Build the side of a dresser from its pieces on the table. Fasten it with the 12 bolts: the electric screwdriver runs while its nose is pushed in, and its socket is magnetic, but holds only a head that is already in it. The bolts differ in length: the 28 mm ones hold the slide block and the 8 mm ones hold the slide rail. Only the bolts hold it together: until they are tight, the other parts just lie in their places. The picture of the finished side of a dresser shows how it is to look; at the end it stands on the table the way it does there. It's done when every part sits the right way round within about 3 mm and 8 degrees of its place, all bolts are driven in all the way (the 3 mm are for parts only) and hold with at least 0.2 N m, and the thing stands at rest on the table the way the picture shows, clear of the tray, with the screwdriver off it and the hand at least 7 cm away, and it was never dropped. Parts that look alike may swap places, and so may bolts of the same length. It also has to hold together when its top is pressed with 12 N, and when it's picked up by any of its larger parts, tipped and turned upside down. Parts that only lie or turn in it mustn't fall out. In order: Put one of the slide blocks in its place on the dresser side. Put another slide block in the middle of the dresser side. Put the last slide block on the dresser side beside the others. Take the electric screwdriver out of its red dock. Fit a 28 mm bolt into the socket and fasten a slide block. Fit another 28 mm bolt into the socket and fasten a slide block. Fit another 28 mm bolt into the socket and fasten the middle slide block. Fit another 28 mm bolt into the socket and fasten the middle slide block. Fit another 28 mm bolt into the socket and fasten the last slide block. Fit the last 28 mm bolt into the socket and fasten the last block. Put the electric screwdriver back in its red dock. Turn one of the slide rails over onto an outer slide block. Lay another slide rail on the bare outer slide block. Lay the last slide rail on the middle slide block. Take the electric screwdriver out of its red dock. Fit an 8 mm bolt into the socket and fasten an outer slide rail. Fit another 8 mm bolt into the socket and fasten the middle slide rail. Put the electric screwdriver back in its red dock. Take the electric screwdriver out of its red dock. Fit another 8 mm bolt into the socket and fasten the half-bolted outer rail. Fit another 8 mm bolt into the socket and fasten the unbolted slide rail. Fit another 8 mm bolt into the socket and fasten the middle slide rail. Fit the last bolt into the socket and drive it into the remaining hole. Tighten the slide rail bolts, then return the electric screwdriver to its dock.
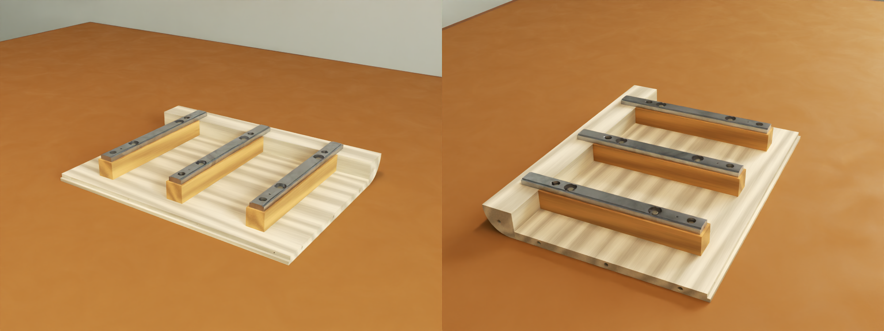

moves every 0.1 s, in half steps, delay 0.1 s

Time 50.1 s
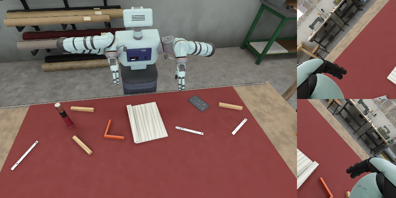C549 R458658428500600501515501401081t513490603i518589604m503589605e382627463 L547661421500600500485500599081t513510603i518411604m503410605e601644486

R499498502 L499496502
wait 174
B500503500
B500509500
B500516500
B500523500
L509500504 B500530499
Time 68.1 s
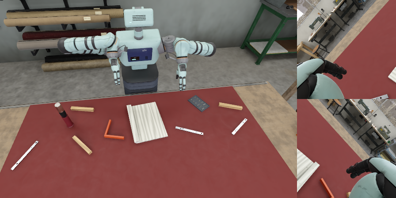C549 R461658429500600501515501401081t513490603i518589604m503589605e386627464 L550661421501600500485500599081t513510603i518411604m503410605e605644486

B500537499
B500543500
R503496503 B500549500
B500554499
B500558499
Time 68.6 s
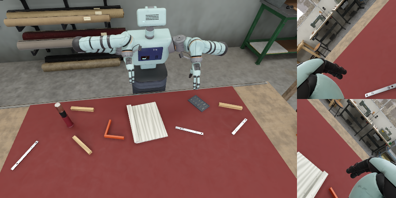C549 R482658432500600501515501401081t513490603i518589604m503589605e407627467 L571661425501600500485500599081t513510603i518411604m503410605e626645489

B500562499
B500566499
B500568499
B500570499
B500571499
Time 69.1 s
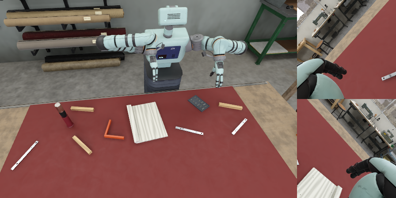C549 R517658437500600501514501401081t513490603i518589604m503589605e440627473 L605661429501600500486500599081t513510603i518411604m503410605e660645493

B500572499
B500571500
B500570500
B500567499
B500565499
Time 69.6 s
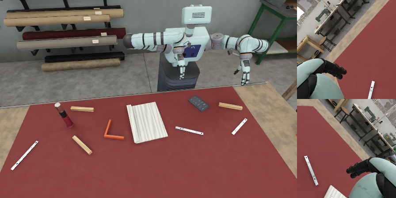C549 R559658443499600501514501401081t513490603i518589604m503589605e486627479 L648661435500600500486500599081t513510603i518411604m503410605e706645499

B500562499
B500557499
B500552499
B500547499
B500541500
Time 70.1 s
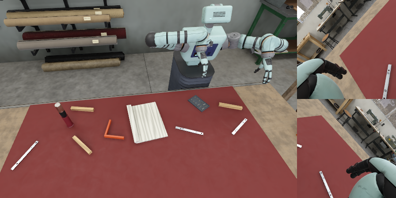C549 R588658447499600501513501401081t513490603i518589604m503589605e511627483 L677661439500600500487500599081t513510603i518411604m503410605e731645503

B500535500
B500528500
B500521500
B500514500
B500507499
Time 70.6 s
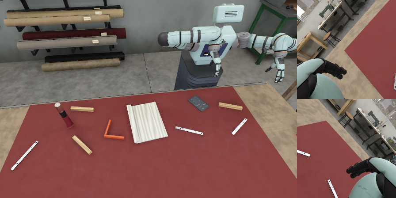C549 R606658449499600501513501401081t513490603i518589604m503589605e529627486 L695662441500600500487500599081t513510603i518411604m503410605e748644505

hold
hold
hold
hold
hold
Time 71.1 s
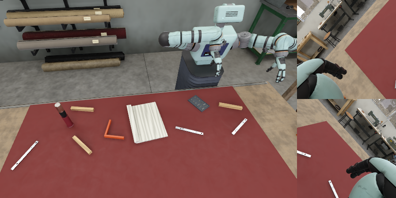C549 R606658450500600501513501401081t513490603i518589604m503589605e531627486 L695661441501600500487500599081t513510603i518411604m503410605e750645505

hold
hold
hold
hold
hold
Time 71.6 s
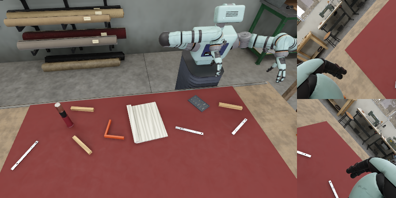C549 R607658450500600501513501401081t513490603i518589604m503589605e531627486 L695661441500600500487500599081t513510603i518411604m503410605e750645505

hold
hold
hold
Ri501500500m501500500
Ri502500500m502500500
hold
hold
hold
hold
hold
hold
hold
Li501500500
Lm501500500
Li502500500m502500500
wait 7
R502500505503500499500
R505504509506500496500
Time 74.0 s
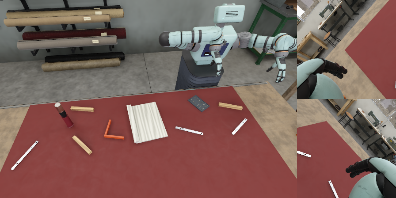C549 R607658450500600501513501401081t513490603i520589604m505589605e531627486 L695661441500600500487500599081t513510603i520411604m505410605e750645505

R510508511510498492500
R516512518517498488500e501508494
R522516525522498486500
R527518532528498482500e501514492
R532520536535498476500
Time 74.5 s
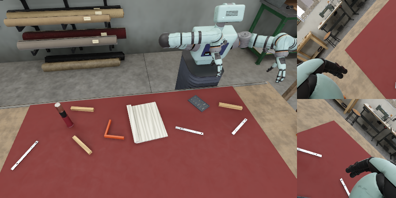C549 R611661454508599513515512402081t513490603i520589604m505589605e531629485 L695661441501600500487500599081t513510603i520411604m505410605e750644505

R537514541539500472500e498522490
R542508548546502466500e497518492
R545500555554506463500
R547490556560508459500e497530488
R549478553567512458500e496532489 Le498504495
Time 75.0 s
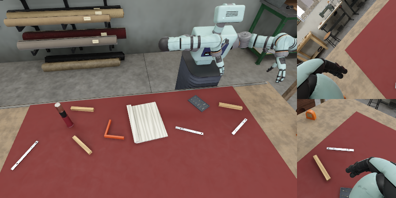C549 R622665467534580549522544413081t513490603i520589604m505589605e530635482 L695661441500600500487500599081t513510603i520411604m505410605e750644505

R548462548575518455500e498534490
R548448535582522454500e497544488
R546424519588526452500e498536490
R543418502594530452500e499542488
R538410473600536453500e502546486
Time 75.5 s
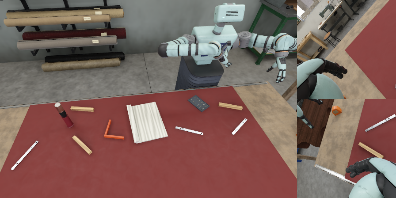C549 R637651478566510574537581455081t513490603i520589604m505589605e529643480 L695661441500600500487500599081t513510603i520411604m505410605e750644505

R532410440607540456500e504544486
R521424411615542460500e506546487
R508444385619544464500
R496480369626544469500e507552490
R486518356632544474500
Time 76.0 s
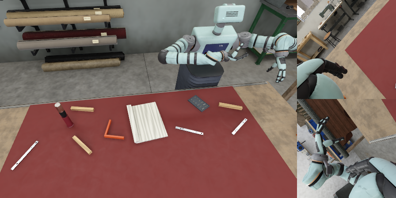C549 R645628457572432511565573520081t513490603i520589604m505589605e530655477 L695661441500600500487500599081t513510603i520411604m505410605e750644505

R480560355635542482500
R480602368637540489500
R492640391637538498500e524546485
R517672413629538515500e551544470
R551698440616532535500e584534455
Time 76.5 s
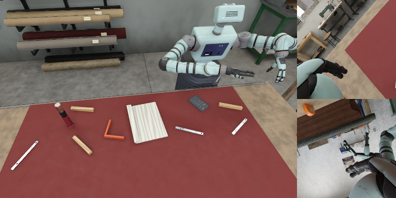C549 R640650417547476415588511546081t513490603i520589604m505589605e533667474 L695661441501600500487500599081t513510603i520411604m505410605e750644505

R573702474599524553500e615520449
R579690516583512568500e631508452
R570666554574500575500e637496463
R552634578563490574500
R531592586553484568500e620494491
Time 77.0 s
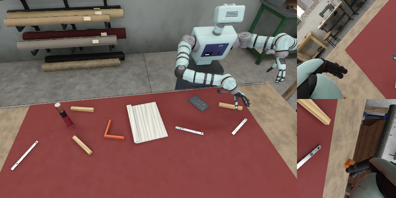C549 R656706413515569429590521540081t513490603i520589604m505589605e563673462 L695662441501600500487500599081t513510603i520411604m505410605e750644505

R511554584548478554500e598508501
R499522574545472540500e574512505
R494502563541468525500e558516508
R491492553537466515500e544522509
R489486548535466509500e537520510
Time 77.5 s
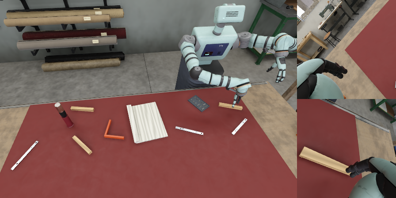C549 R659721435490593466563533571081t513490603i520589604m505589605e585674462 L696662441500600500487500599081t513510603i520411604m505410605e750644505

R490486542531466503500e533520509
R494486532527468499500
R495490526522470495500e526514510
R495490522519474493500
R494492517514480493500e519512506
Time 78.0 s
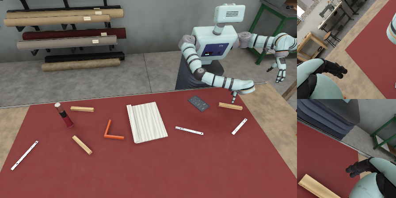C549 R658718446495599490536511593081t513490603i520589604m505589605e593678464 L696661441500600500487500599081t513510603i520411604m505410605e750644505

R496492514511484496500
R496496509508488497500
R498496505503492497500
hold
R497496503500500500500
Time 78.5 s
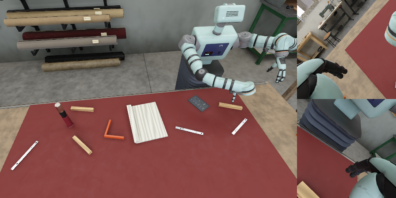C549 R658718449500600499522501598081t513490603i520589604m505589605e595679465 L696661441500600500487500599081t513510603i520411604m505410605e750644505

hold
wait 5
Rt500503501i500493501m500496500
R497498501t500509501i500488501m500491500
R499502502t500511501i500486501m500488500
R498506504t500512500i500488500m500488500
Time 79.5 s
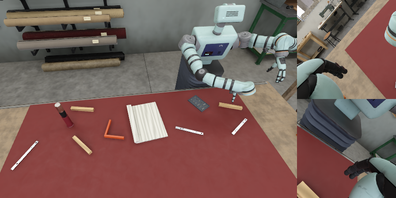C549 R658718449500600499522501598074t513495605i520579605m505583605e595679465 L696661441500600500487500599081t513510603i520411604m505410605e750644505

R498510504t500511500i500491500m500488500
R497514503t500510500i500496500m500495500
R497514503t500506500i500497500m500495500e506518505
R497512503t500506500i500497500
R497510503t501517498i500490499m500491499
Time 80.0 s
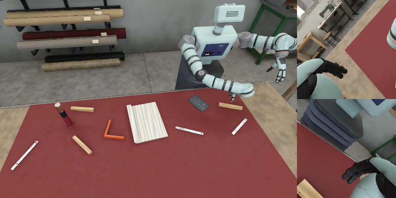C549 R658722450500600499522501598048t513509605i520569606m505571605e596682466 L696662441500600500487500599081t513510603i520411604m505410605e750644505

R497506503t502529493i499485497m500485496
R497502503t500496500i500503500m500501500
Rm500506501
Rm500508502
hold
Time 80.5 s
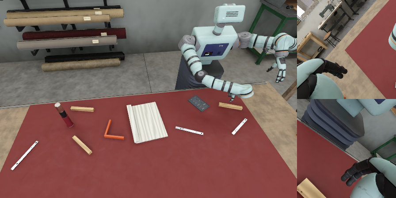C549 R658724450500600499522501598039t513515604i520567605m505567605e596684466 L696661441500600500487500599081t513510603i520411604m505410605e750644505

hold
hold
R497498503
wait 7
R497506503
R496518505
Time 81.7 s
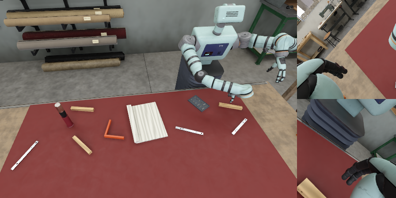C549 R658724450500600499522501598045t513510604i520568605m505568605e596684466 L696661441500600500487500599081t513510603i520411604m505410605e750644505

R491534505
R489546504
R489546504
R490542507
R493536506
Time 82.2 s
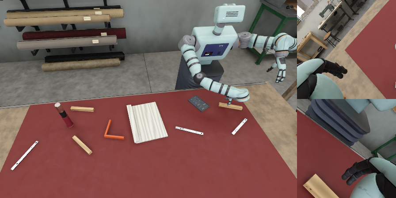C549 R656734450500600499522500598045t513510604i520568605m505568605e595690468 L696661441500600500487500599081t513510603i520411604m505410605e750644505

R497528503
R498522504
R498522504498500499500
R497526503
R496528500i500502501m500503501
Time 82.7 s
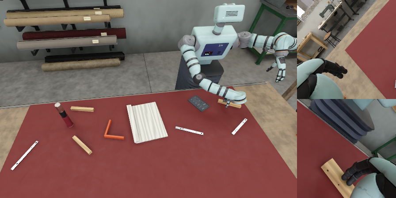C549 R656740451501600500522499598043t513510604i520566604m505566604e596693470 L695661442501600500487500599081t513510603i520411604m505410605e750644505

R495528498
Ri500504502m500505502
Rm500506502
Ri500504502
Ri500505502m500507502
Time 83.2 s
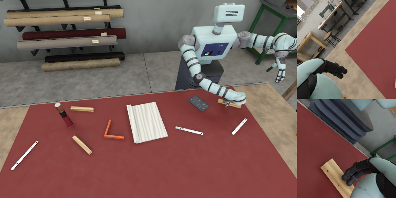C549 R656740451501600502522498597043t513510604i520566604m505566604e596694470 L695661442500600500487500599081t513510603i520411604m505410605e750645505

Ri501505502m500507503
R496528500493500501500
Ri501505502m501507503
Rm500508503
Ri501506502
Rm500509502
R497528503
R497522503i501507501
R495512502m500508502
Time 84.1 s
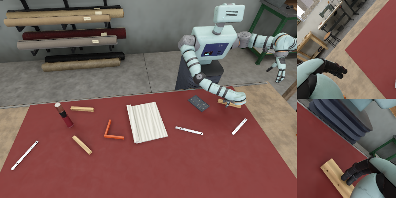C549 R656740451502600503522497597045t513510604i520566606m505569606e596693470 L695661442500600500487500599081t513510603i520411604m505410605e750645505

R496492500
R498470499
R505440502i500500499m501502500
R509426504i499496499m500495498
R505438502i499495499m500493498
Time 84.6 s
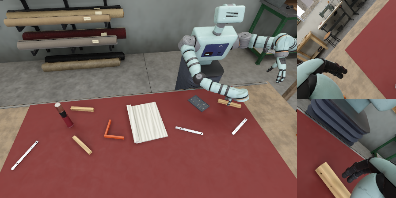C549 R657731450501600499522500598051t513510604i521572606m506575607e594690468 L696661441500600500487500599081t513510603i520411604m505410605e750644505

R502458501
R500480500
R498494499
hold
hold
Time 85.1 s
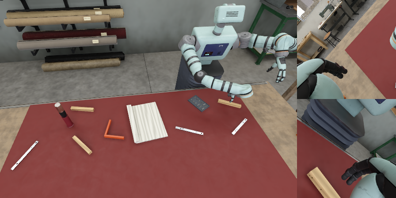C549 R658724450501600499522501598046t513510604i520568606m505568605e595685466 L696661441500600500487500599081t513510603i520411604m505410605e750644505

hold
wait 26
R498498504
R496506509500502500500
R493516515500506500500
R493528521500510500500
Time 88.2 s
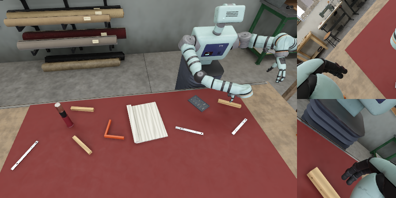C549 R658725451501600499523501597046t513510604i520568606m505568605e594685466 L696661441500600500487500599081t513510603i520411604m505410605e750644505

R492538527500512500500
R495542531500512500500
R495540531500512500500
R495534522500508500500
R495530511500504500500
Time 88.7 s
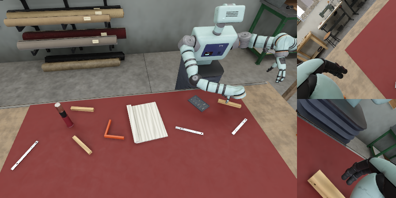C549 R656735457500600499533501594046t513510604i520568606m505568605e588696469 L696661441500600500487500599081t513510603i520411604m505410605e750644505

R497526503
R499520502
R499512502
R497508501
hold
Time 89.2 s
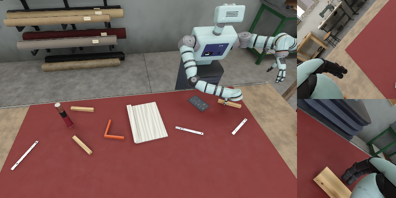C549 R656742458500600499535501594046t513510604i520568606m505568605e588700471 L696661441500600500487500599081t513510603i520411604m505410605e750644505

hold
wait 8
Rt500505500i500495500m500495500
Rt500510500
Rt500506500i500495500m500495500
Rt500504500i500494500m500495500
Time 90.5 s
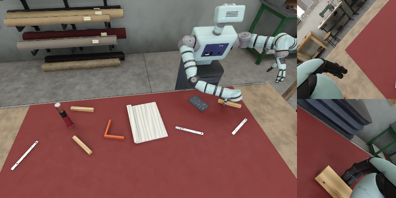C549 R656743458500600499535501594038t513514605i520565606m505565605e588700472 L696661441500600500487500599081t513510603i520411604m505410605e750644505

Rt500499500i500499500m500499500
Rt500506499i500497499m500497499
Rt501514497i499493498m500494498
Rt501521494i499489497m500490497
Rt501518494i499490498m500491497
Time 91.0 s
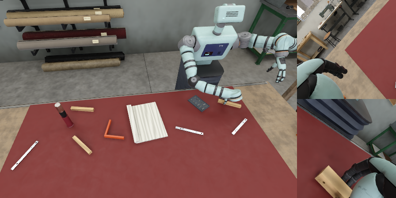C549 R656743458500600499535501594024t513522604i520558605m505559604e588700472 L696661441500600500487500599081t513510603i520411604m505410605e750644505

Rt499493502i501502501m500502502
Rt500500501i500500501m500500501
Rt501509498i500495499m499495499
Rt502518494i499491498m499491497
hold
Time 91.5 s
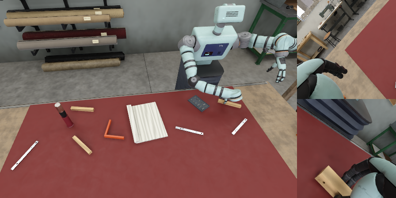C549 R656743458500600499535501594017t513526604i520556605m505556605e588700472 L696661441500600500487500599081t513510603i520411604m505410605e750644505

Rt501518494i499490497m500490497
hold
Ri499490497
hold
hold
hold
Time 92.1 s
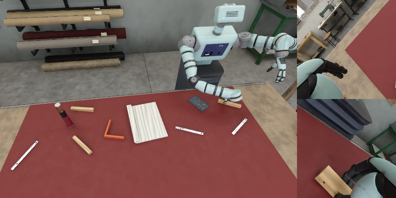C549 R656743458500600499535501594016t513527604i520555605m505555605e588700472 L696661441500600500487500599081t513510603i520411604m505410605e750644505

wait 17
Rt502518493
hold
hold
R497486501
R497470503
R499446502
R502424501m499490496
R498412499502502501500
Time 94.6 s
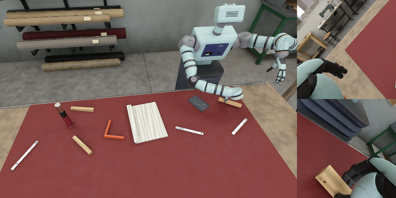C549 R656737458500600499535501594016t513527604i520555605m506556605e587697470 L696661441500600500487500599081t513510603i520411604m505410605e750644505

R494410499
R493422497503508503500
R494442495505516509500e500466489
R494464493506522511500
R492482490509528515500
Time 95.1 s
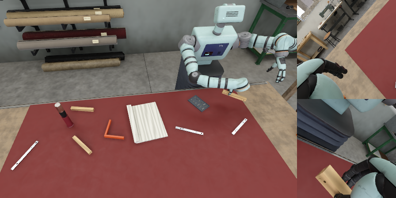C549 R655716457497600501541501591016t513527604i520555605m505556605e586685464 L696661441500600500487500599081t513510603i520411604m505410605e750644505

R489490486510530516500
R488490488510532516500
R486492487510532516500
R486492487509530513500
R486490487512530512500
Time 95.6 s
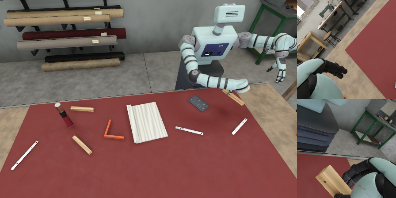C549 R653714454484598513565500576016t513527604i520555605m505556605e584680463 L696661441500600500487500599081t513510603i520411604m505410605e750644505

R487490485514532513500t501517493
R487492485513532510500
R489492486514532508500
R487492485516530509500
R485492484516530509500 Lt500499500i500503501m500501500
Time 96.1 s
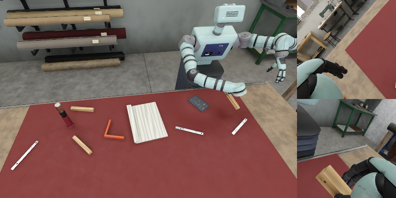C549 R649712450480593531584500554016t513527603i520555605m505556605e580678462 L696661441500600500487500599081t513510603i520411604m505410605e750644505

R484490486516532507500 L497498503501502498500t500494501i500509501m500507500
R484490486516532507500 L492500503500504496500t500489501i500514501m500512500
R482492485517530506500 L481506503500508491500t500485501i500512500m500512500
R482492485518530504500 L473512501502514486500t500487500i500510500m500512500
R482492485518532504500e482520505 L464516501502520481500t500490500i500504500m500511500
